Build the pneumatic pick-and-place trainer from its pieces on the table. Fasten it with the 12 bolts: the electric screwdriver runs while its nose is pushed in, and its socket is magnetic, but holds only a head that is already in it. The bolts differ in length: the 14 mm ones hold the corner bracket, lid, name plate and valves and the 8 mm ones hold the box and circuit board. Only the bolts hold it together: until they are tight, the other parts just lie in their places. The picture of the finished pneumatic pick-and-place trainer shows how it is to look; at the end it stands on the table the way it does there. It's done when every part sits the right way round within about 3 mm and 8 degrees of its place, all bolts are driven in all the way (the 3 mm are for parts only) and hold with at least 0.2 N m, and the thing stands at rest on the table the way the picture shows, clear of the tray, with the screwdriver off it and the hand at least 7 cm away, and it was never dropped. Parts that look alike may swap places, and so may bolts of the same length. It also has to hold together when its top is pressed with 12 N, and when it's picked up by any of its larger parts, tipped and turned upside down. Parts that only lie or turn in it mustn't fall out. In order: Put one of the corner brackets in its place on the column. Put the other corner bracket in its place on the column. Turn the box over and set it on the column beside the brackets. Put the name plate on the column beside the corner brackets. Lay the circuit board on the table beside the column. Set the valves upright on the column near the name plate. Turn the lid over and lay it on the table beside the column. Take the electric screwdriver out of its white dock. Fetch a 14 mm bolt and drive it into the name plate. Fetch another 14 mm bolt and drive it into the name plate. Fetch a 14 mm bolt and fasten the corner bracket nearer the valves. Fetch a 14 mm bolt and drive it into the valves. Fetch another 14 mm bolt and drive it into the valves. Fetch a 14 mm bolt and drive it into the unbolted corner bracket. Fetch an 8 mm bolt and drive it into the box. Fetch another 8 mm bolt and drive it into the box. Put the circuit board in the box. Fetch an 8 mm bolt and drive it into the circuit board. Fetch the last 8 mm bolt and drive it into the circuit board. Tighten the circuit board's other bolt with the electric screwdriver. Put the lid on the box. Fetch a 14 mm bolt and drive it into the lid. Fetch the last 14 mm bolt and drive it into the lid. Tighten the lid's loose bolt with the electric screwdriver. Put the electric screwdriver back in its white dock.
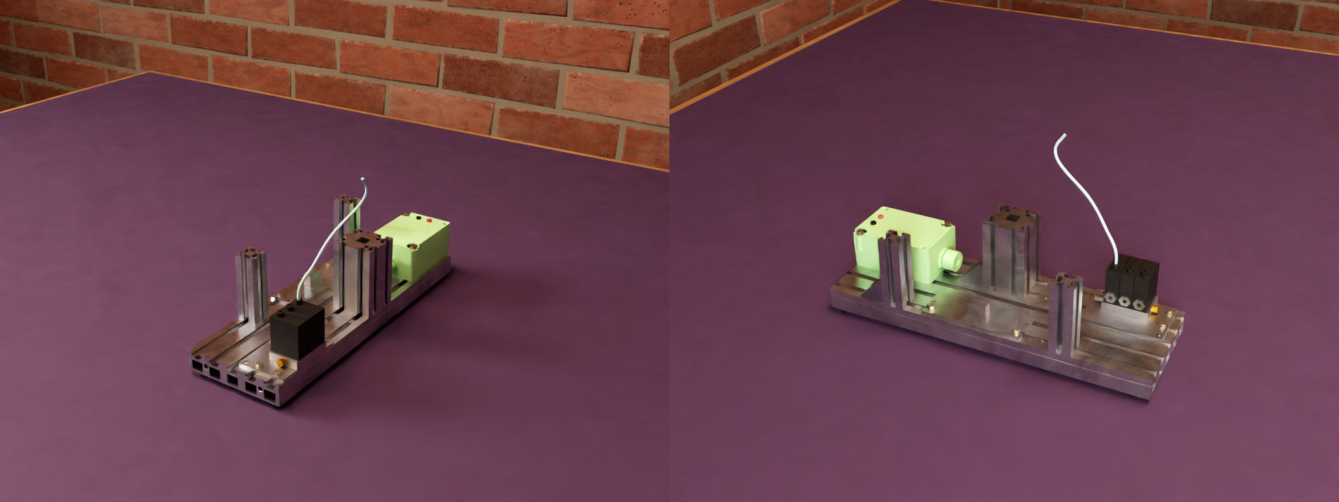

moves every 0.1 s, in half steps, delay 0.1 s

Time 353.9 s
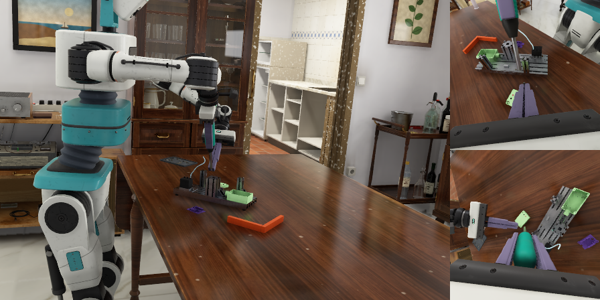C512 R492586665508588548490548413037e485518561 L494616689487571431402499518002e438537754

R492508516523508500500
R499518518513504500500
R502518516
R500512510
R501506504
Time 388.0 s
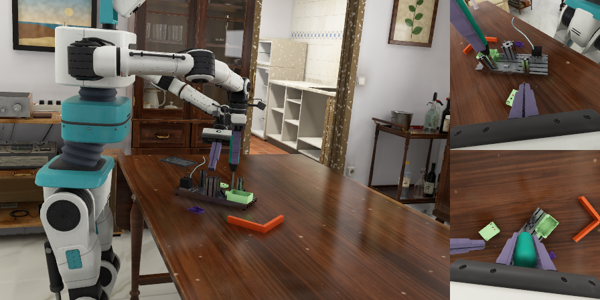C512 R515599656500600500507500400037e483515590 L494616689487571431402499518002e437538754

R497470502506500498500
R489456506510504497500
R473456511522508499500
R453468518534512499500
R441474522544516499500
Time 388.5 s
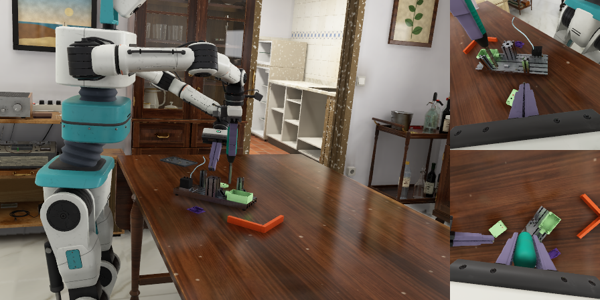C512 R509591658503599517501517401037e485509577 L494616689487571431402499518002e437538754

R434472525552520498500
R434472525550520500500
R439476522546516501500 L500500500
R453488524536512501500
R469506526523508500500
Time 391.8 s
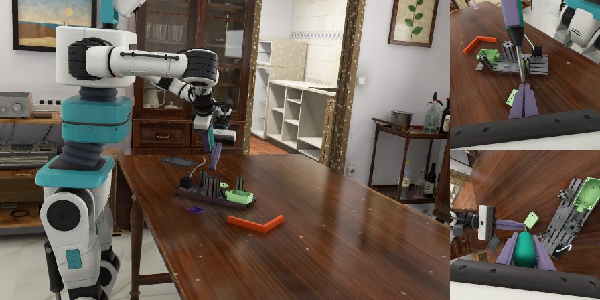C512 R491589669512579560485561422037e485515557 L495616689487571431402499518002e437538754

R500502503
hold
R500502500
R501500502
R500500503
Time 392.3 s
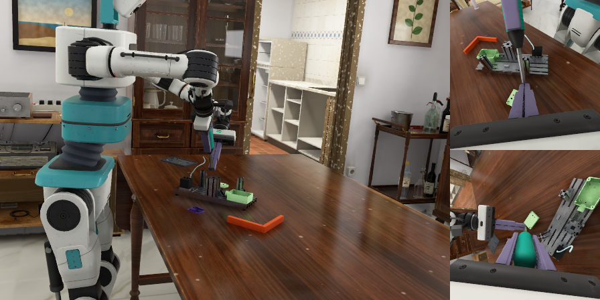C512 R491590670512579560485561422037e485515558 L495616689487571431402499518002e437538754

R500500503500498500500
R498502501500496497500
R498502501501492494500
R500500503498488491500
R501498502497484490500
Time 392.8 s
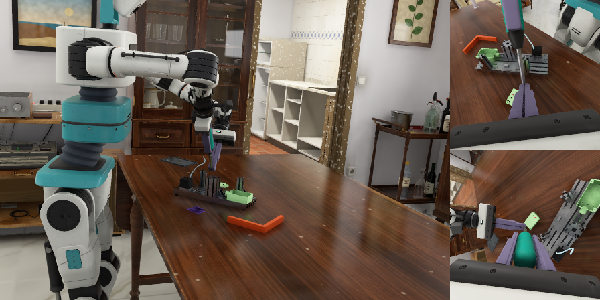C512 R491590670512579560490561421037e485515558 L494616690487572432402499518002e437538754

R503500500498480487500
R502502499497478482500
R499502498497474480500
R497502500495470476500
R498502501493466475500
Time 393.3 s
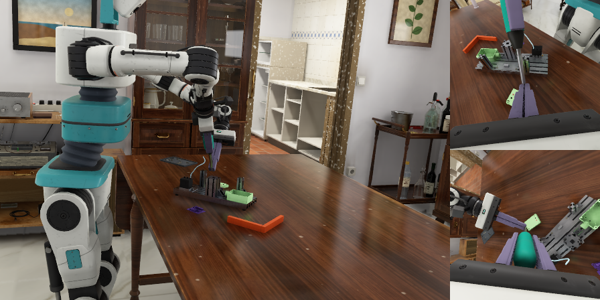C512 R492590670511579560517558421037e485513559 L494616690487572432402499518002e437538754

R501502504495464474500
R502502503495462471500
R501500502495462471500
R500500503494460469500 L499498498
R500500503494460469500
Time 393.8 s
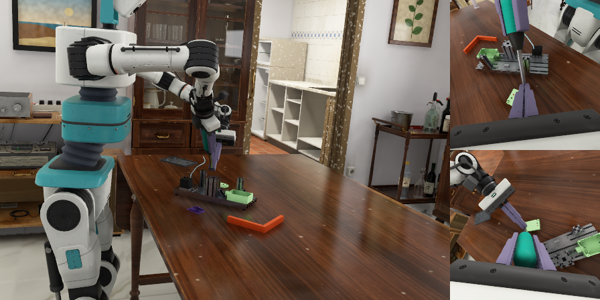C512 R492591670511579560557545431037e485509560 L495616690487572431402499517001e437538754

R500500503493460470500
R500500500495468476500
hold
R500500500500496497500
hold
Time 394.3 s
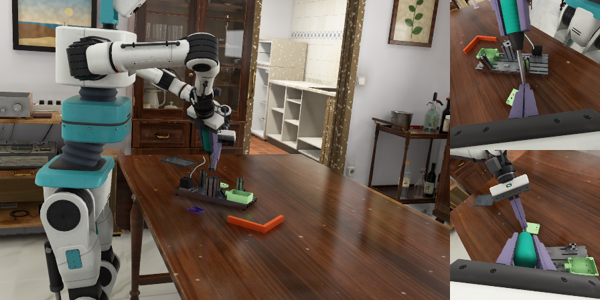C512 R492591670510579560580529448037e484505562 L495616689487572431402499518001e437538754

hold
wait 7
L499500498498500501514
L499500498500500500508
L500500500
R500498503
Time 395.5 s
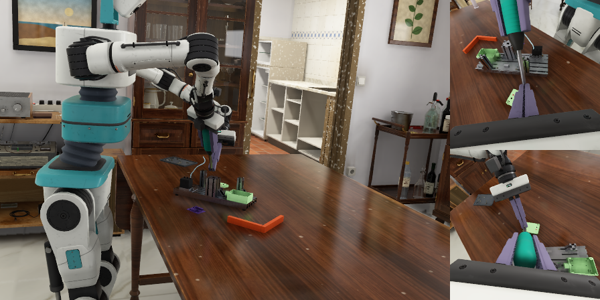C512 R492591670510579560581529448036e484505562 L495616689487572432402499518010e437538754

R500496500 L500498503
R498488494 L500492510
R498476484497502500500 L500486520502502499500
R505458471491506502500 L495486539505508494500
R518446461481510505500 L486492558510516490500
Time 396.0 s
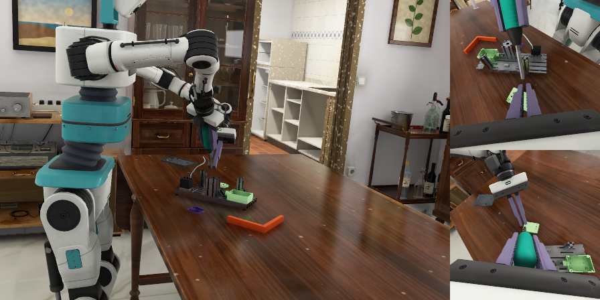C512 R492587668511580558580528447037e484503561 L495614693487572432402500519008e436537754

R530444450466516508500 L477504578518526484500
R538450441457522513500 L470514593523534477500
R543468435452524516500 L466518601526538475500
R542492436451524518500 L465518602528540474500
R535522443458522517500 L466516604528542474500
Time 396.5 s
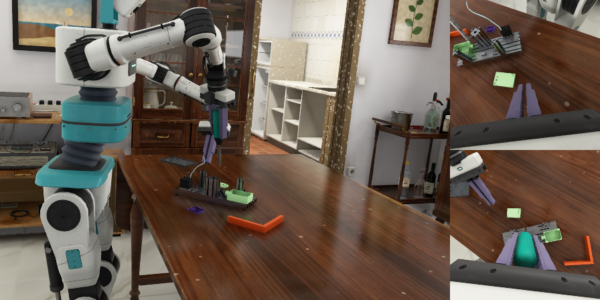C512 R501576653508597524566513426037e481489565 L487616716486587452413512547008e429532759

R525548453468518514500e506520551 L467516605528540474500
R516566468479512509500 L466516604528540474500
R509566483488506504500 L466514604528540474500
R504550492 L467514605528540474500
R500530497 L469514604528540474500
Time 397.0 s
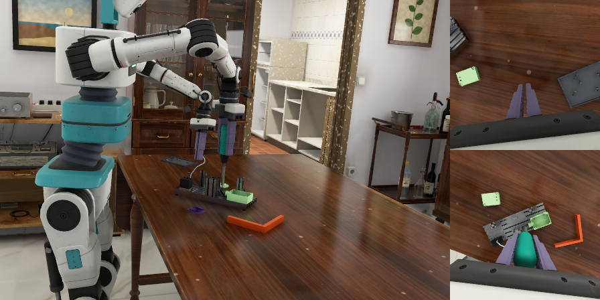C512 R506592644499600501556501417037e483497577 L478621748499599483445513582008e410524766

R500512500 L469512601526538475500
L471508597525536476500
L476508581521532479500
L481506565517526482500
L487504542512516489500
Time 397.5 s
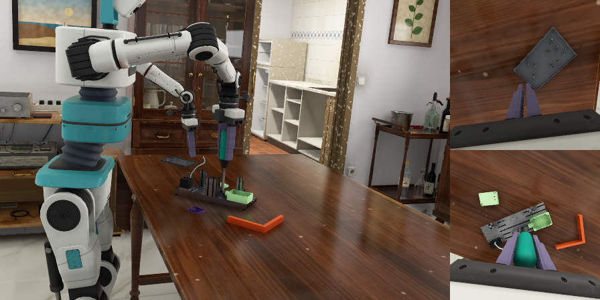C512 R506594644500600501556501417037e483498577 L471623771516599501474504597008e397518767

L492502526508508494500
L497502510505504496500
hold
hold
hold
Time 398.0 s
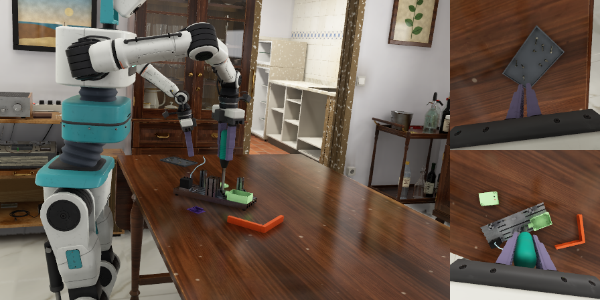C512 R506594644500600501556501417037e483498577 L470624775521598505480500598008e394516767

hold
hold
hold
hold
hold
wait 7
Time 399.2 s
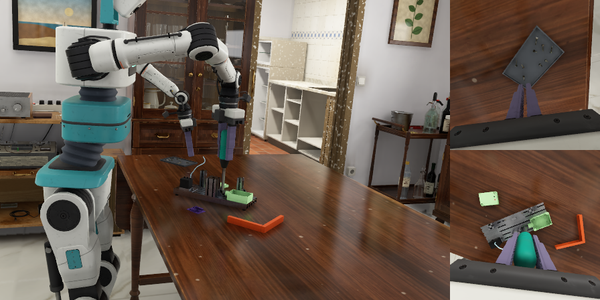C512 R506594644500600501556501417037e483498577 L470624775521598505480500598008e394516767

hold
hold
hold
hold
hold
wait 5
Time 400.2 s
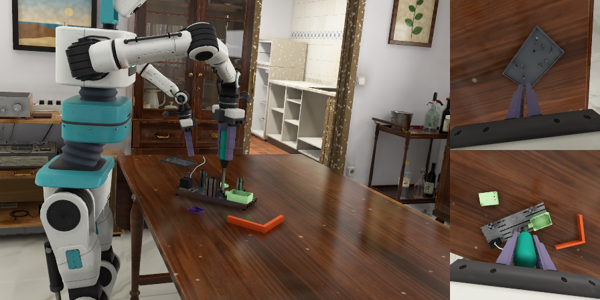C512 R506594644500600501556501417037e483498577 L470624775521598505480500598008e394516767

hold
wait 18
R498500501
R498504501
R500508500 L500502500
R500510500 L500510500
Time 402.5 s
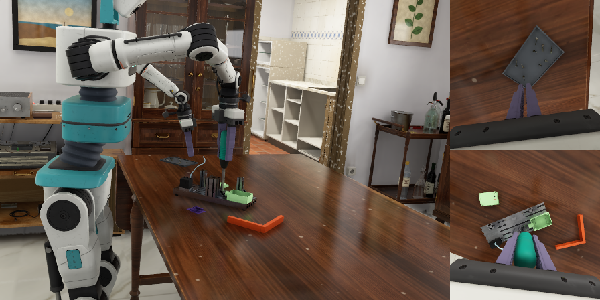C512 R506594644500600501556501417037e483499577 L470624775521598505480500598008e394516767

R498508501 L497520500498498501500
R500506500 L494530499
R500502500 L496534498500498500500
R500496500 L497528500
L497518500500498500500
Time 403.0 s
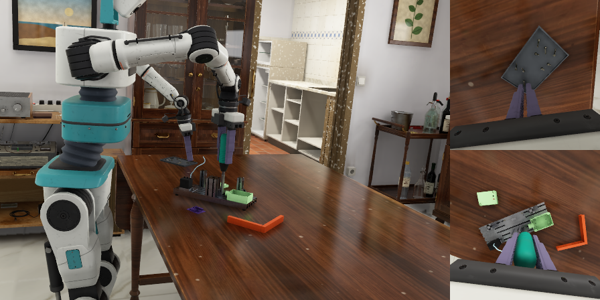C512 R506597644499600501556501417037e483500578 L469631775520598504479500598008e397519767

R500494500 L500508500
L500502500
hold
L500502500500500500503
L500502500500500500503
L500502500500500500503
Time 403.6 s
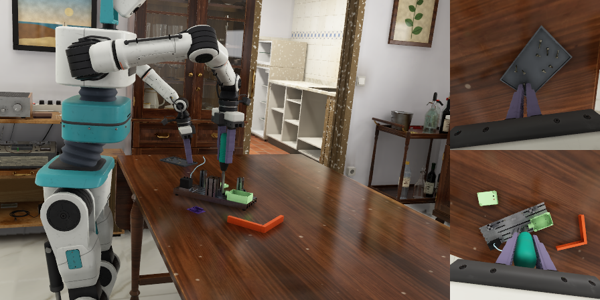C512 R506596644500600501556501417037e483500578 L469632775520598504478500598008e397519767

L500502500500500500503
L500502500500500500496
hold
hold
L500502500
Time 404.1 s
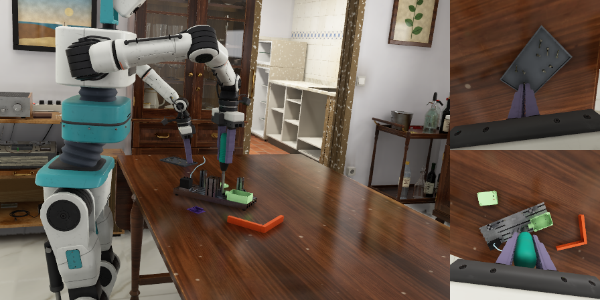C512 R506596644500600501556501417037e483500578 L469632775520598505478500598003e397519767

hold
hold
L500502500499500498495
hold
hold
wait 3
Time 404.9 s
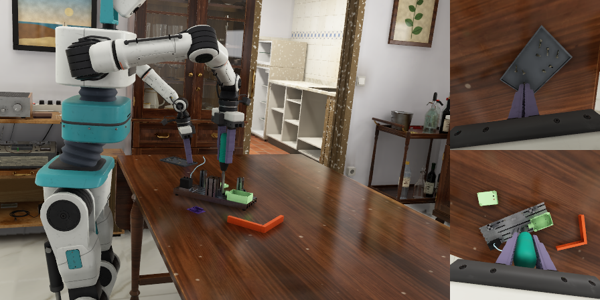C512 R506596644500600501556501417037e483500578 L469632775521598504478501598002e397519767

hold
hold
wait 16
R498506501 L498496501
R498512501 L498490504
R499510498 L499496506
